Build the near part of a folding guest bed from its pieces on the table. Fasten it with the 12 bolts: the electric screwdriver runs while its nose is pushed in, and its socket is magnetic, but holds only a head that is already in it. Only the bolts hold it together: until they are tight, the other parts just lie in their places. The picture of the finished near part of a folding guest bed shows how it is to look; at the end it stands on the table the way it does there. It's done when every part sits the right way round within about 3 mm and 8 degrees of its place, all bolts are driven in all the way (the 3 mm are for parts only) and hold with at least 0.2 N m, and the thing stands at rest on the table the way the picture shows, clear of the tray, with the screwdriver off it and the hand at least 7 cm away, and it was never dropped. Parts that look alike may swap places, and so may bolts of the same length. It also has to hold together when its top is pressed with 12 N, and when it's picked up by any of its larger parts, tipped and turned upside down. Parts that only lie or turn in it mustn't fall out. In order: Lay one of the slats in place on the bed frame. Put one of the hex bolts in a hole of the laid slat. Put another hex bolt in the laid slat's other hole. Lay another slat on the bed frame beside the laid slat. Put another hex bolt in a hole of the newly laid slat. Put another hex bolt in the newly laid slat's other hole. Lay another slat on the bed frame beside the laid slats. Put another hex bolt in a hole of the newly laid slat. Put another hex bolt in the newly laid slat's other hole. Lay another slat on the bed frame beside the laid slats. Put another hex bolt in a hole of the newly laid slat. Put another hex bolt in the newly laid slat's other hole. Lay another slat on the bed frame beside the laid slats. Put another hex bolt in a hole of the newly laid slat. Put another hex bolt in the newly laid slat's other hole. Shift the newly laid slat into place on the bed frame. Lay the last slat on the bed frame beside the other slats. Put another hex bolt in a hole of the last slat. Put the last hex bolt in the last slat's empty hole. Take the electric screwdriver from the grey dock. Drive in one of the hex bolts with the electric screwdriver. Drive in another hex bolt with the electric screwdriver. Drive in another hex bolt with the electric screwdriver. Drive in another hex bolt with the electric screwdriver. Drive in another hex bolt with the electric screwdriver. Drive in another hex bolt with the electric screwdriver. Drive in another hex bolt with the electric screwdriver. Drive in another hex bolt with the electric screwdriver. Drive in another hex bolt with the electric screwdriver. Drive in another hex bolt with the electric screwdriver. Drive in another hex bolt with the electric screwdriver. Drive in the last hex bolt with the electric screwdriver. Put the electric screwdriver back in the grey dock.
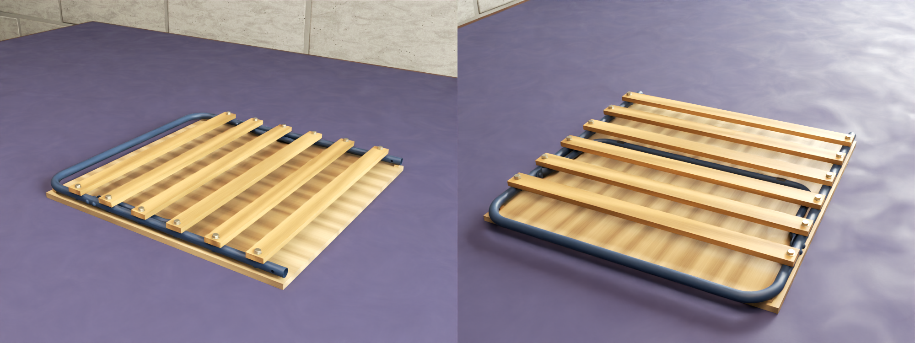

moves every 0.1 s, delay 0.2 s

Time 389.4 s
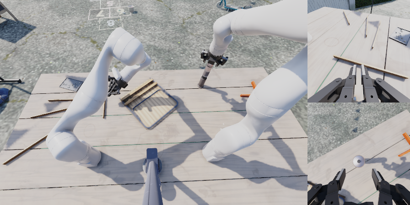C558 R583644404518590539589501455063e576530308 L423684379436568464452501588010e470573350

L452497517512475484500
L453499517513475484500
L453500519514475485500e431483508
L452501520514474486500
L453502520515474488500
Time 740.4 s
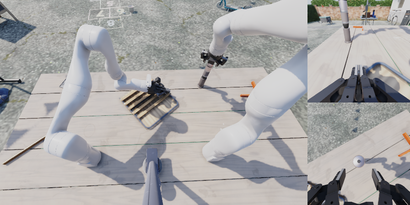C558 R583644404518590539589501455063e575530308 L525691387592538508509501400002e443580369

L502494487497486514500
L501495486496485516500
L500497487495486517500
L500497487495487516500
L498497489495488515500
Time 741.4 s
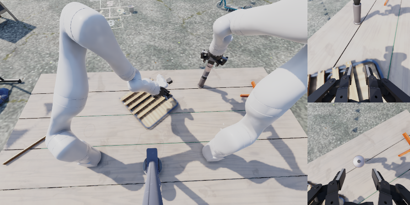C558 R583644404518590539589501455063e575530309 L525687376555578530547500412028e457550333

L493499495493493511500
L492500495493494511500
L492500496492495512500
L490501497491495512500
L489503497491495512500e499507512
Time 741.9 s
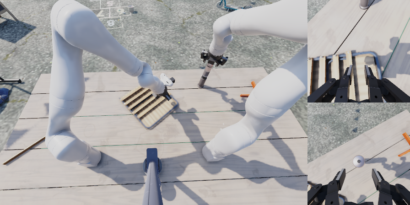C558 R583644404518590539589501455063e575530308 L521686372535590526557501418028e452549334

L487504496490495512500
L486506497489496513500
L484506499489497513500
L484508500490498511500
L486508501492498509500
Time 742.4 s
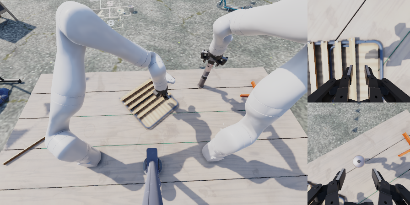C558 R583644404518590539589501455063e575530308 L514687371513599511564500423028e453554341

L490509501494499507500
L494509500496500505500
L497506501
hold
hold
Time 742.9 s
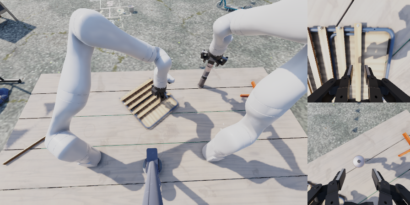C558 R583644404518590539589501455063e575530308 L509691370500600500566500424028e455559347

L500500500
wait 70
L500501500
L500504499
L499508499
L499512498
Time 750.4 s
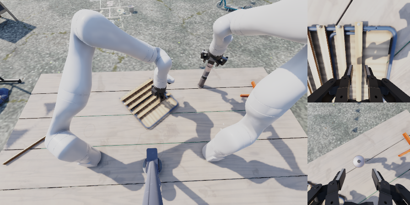C558 R583644404518590539589501455063e575530309 L509691371500600500566500424028e455559347

L499513499
L500512499
L500508500
L500504500
L500502500
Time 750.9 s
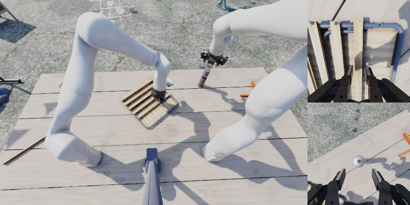C558 R583644404518590539589501455063e575530308 L508697370500600500565500424028e457562348

L500501501
L500501501500500500482
hold
L500500500
hold
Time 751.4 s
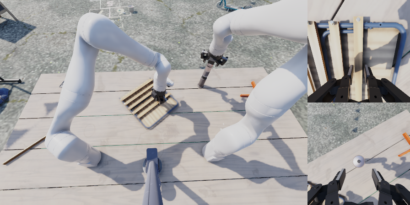C558 R583644404518590539589501455063e575530308 L508698370500600500565500424017e457562349

hold
hold
hold
hold
hold
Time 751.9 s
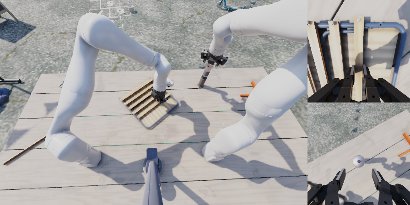C558 R583644404518590539589501455063e575530309 L508698370500600500565500424017e458562349

hold
hold
hold
hold
hold
